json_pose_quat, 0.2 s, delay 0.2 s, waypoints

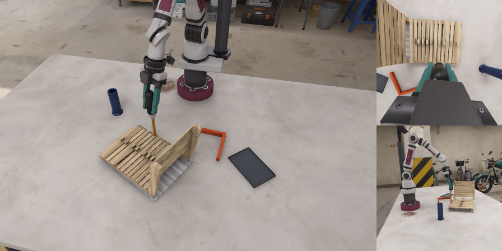R 359 -86 178, 24 -13 -96, -46 -89 1, 31. Camera 993 191 765, -69 -16 -70, -22 98 -1
{"arm": {"position": [0.359, -0.086, 0.178], "rotation": [0.035, 0.963, -0.233, 0.132], "gripper": 0.031}}

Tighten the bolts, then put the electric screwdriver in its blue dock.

{"arm": {"position": [0.359, -0.086, 0.175], "rotation": [0.034, 0.962, -0.234, 0.133], "gripper": 0.000}}
